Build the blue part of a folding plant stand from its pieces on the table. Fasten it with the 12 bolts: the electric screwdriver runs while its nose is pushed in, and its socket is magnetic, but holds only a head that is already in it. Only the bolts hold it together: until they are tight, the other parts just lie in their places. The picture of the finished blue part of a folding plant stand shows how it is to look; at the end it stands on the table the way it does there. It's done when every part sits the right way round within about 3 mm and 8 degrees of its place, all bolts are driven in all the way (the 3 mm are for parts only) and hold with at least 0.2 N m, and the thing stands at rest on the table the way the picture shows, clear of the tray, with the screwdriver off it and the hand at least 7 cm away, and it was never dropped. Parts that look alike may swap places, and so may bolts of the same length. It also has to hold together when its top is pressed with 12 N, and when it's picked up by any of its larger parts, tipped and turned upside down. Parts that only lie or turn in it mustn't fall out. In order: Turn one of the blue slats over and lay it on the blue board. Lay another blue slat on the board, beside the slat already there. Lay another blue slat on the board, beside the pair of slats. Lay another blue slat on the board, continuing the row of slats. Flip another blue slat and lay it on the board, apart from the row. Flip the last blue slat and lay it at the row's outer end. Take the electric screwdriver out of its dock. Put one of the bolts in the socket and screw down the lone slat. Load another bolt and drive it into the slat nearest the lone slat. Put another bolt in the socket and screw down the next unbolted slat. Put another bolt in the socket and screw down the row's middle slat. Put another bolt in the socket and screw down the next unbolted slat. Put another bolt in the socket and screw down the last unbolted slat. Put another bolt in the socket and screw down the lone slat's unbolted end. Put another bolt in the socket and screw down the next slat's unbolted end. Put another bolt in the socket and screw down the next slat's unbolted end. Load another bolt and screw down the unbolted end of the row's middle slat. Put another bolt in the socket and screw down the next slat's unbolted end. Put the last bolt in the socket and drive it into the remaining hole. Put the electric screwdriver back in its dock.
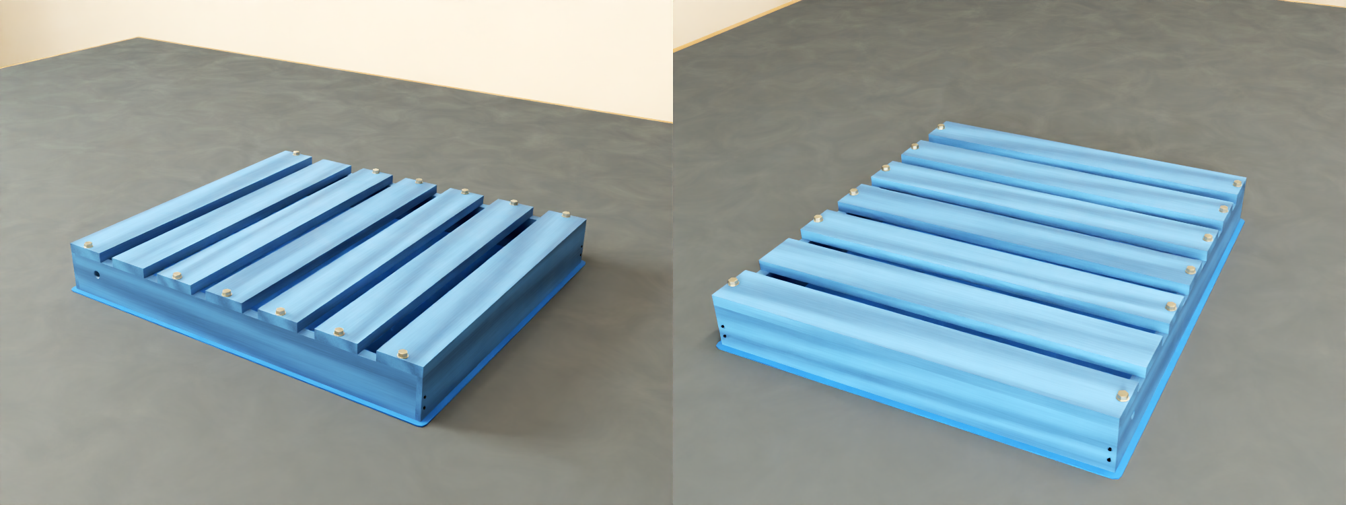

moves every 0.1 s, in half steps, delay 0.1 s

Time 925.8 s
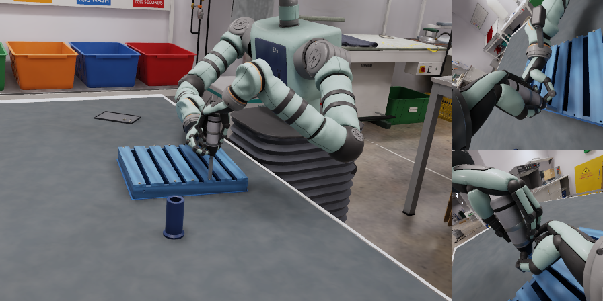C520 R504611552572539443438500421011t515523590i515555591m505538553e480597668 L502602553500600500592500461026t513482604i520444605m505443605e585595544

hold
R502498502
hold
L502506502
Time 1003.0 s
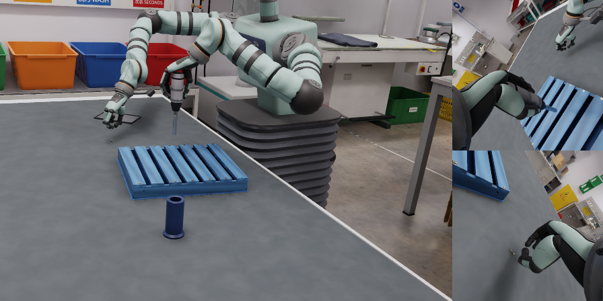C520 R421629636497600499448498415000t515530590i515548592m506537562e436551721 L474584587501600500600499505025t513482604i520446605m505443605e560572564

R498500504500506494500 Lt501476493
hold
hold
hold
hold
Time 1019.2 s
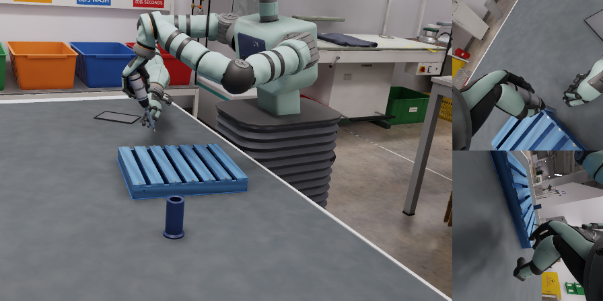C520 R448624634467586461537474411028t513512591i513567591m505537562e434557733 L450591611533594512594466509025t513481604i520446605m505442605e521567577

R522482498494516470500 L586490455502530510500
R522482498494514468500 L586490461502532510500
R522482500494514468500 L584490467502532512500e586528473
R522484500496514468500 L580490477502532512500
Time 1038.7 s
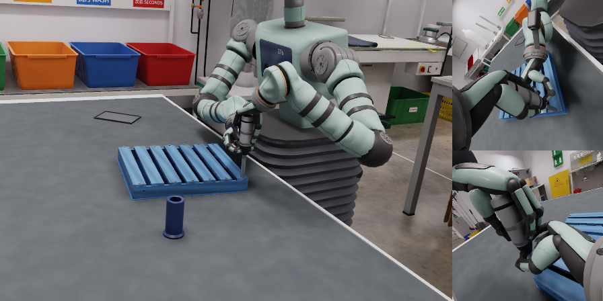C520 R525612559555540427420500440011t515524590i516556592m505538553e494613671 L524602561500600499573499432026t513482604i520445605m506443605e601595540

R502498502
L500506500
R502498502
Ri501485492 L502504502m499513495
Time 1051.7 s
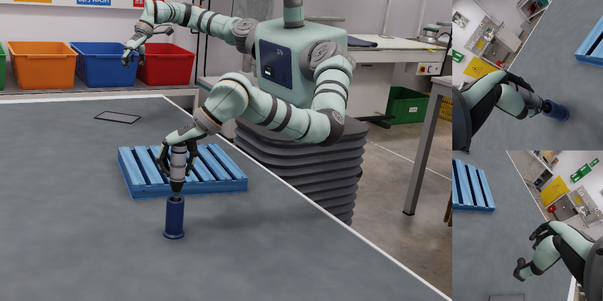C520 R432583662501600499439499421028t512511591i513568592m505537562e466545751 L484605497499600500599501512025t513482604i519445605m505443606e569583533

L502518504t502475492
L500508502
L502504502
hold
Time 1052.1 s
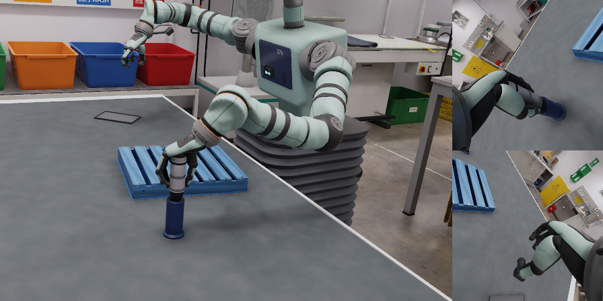C520 R432583662501600499439499421028t512511591i513568592m505537562e466545751 L484609497499600500599501512025t513482604i519445605m505443606e568586534

L502496502
hold
hold
Lt501476493
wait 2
L502496502t501480495i499510497m500512496
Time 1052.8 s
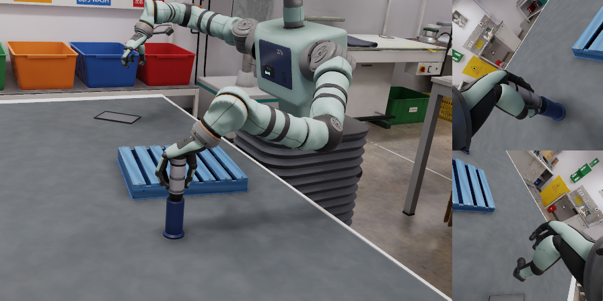C520 R432583662501600499439499421028t512511591i513568592m505537562e466545751 L484610497499600500599501512025t513482604i519445605m505443606e568586534

Lt500492499i500504499m500505499
Lt500501500i500499500m500499500
hold
Lt500501500i499498500m500498500
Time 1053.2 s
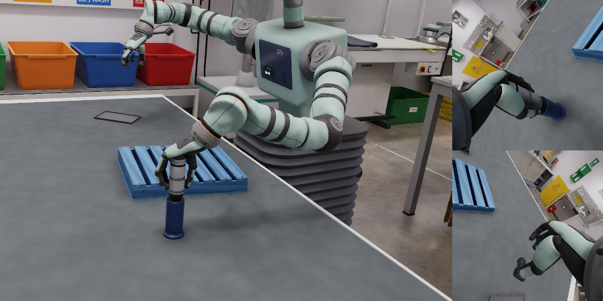C520 R432583662501600499439499421028t512511591i513568592m505537562e466545751 L484610497499600500599501512029t512484605i520444605m505441606e568586534

Lt500502500i499498500
Lt500504500i500495500m500495500
Lt501508500i500488500m500490499
Lt501510500i501485500m500487499
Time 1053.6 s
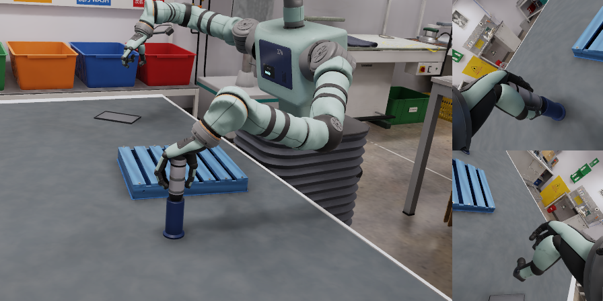C520 R432583662501600499439499421028t512511591i513568592m505537562e466545751 L484609497499600500599501512039t512488605i519438605m505436606e568586534

hold
Lt500504500
hold
hold
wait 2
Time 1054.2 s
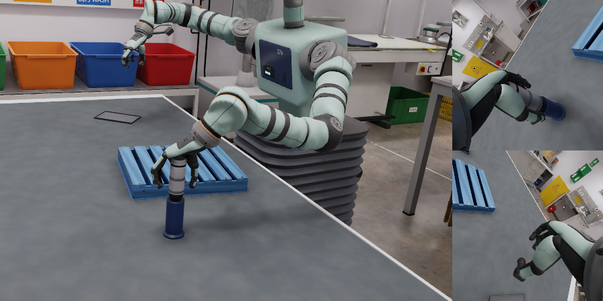C520 R432583662501600499439499421028t512511591i513568592m505537562e466545751 L484609497499600500599501512057t513496605i520426605m505426605e568586534

L502488502
L502478502
L502464502
L502450502
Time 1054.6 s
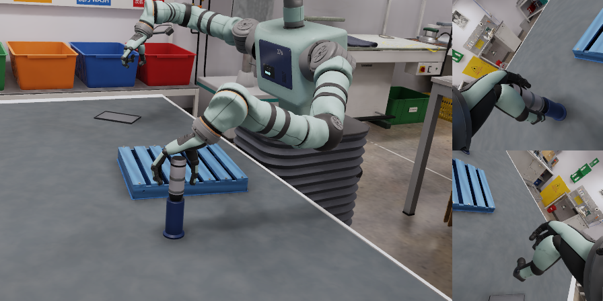C520 R432583662501600499439499421028t512511591i513568592m505537562e466545751 L484604497499600500599501512057t513495605i520426605m505426605e568584534

L504440500
L502434500
L502438502
L502448502
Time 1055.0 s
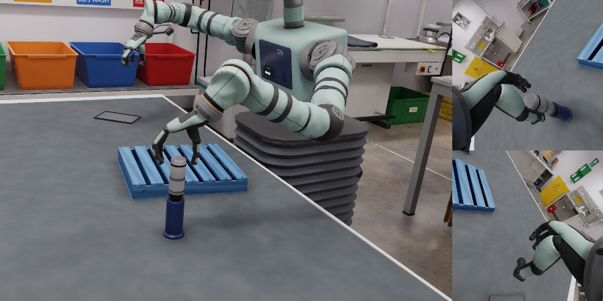C520 R432583662501600499439499421028t512511591i513568592m505537562e466545751 L484591497499600500599501512057t513495605i520426605m505426605e567577531

L500462502
L502476502
L502486502
hold
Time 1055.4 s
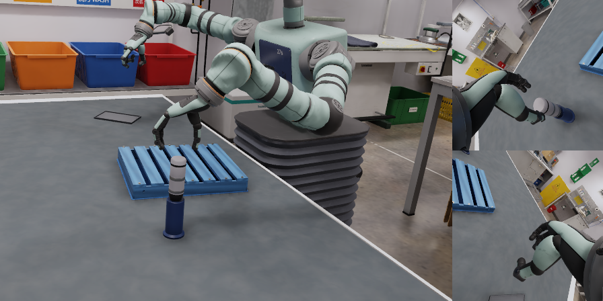C520 R432583662501600499439499421028t512511591i513568592m505537562e466545751 L484587497499600500599501512057t513495605i520426605m505426605e566574531

hold
hold
hold
hold
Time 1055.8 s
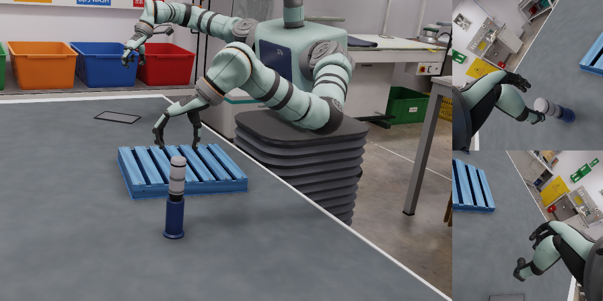C520 R432583662501600499439499421028t512511591i513568592m505537562e466545751 L484587497499600500599501512057t513495605i520426605m505426605e566574531

hold
hold
hold
hold
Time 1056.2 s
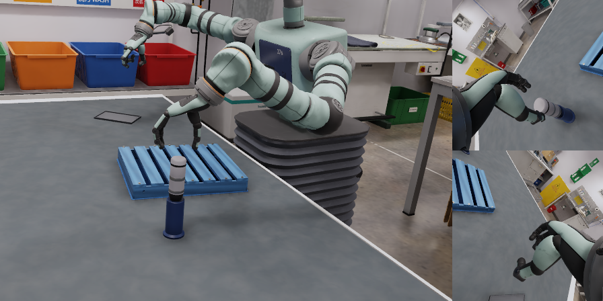C520 R432583662501600499439499421028t512511591i513568592m505537562e466545751 L484587497499600500599501512057t513495605i520426605m505426605e566574531

done
